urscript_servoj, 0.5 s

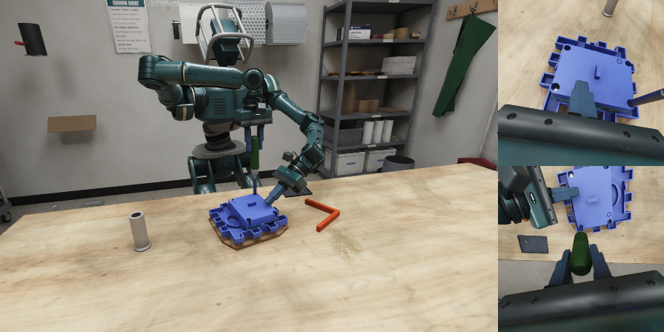R joints 113 23 -105 91 -70 84 63, 471 -75 237, 0 0 -100, 2 -100 0, 30. L joints 66 12 -75 57 111 -54 116, 566 -75 81, 1 -79 -61, -100 -1 0, 0. Torso joints 346. Base. Camera 1174 -435 466, -84 41 -35, 44 90 -2
servoj([1.9681, 0.4084, -1.8402, 1.5932, -1.2146, 1.4649, 1.0970]) # right
rq_move(185) # right
servoj([1.1527, 0.2165, -1.3003, 0.9962, 1.9342, -0.9472, 2.0165]) # left
rq_move(255) # left
set_torso([0.346])
set_base([0.000, 0.000, 0.0000])

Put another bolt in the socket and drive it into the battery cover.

servoj([1.9519, 0.4073, -1.8459, 1.5881, -1.2227, 1.4536, 1.0925]) # right
rq_move(255) # right
servoj([1.1308, 0.1972, -1.2934, 0.9540, 1.9344, -0.9460, 1.9783]) # left
set_base([0.000, 0.000, -0.0001])
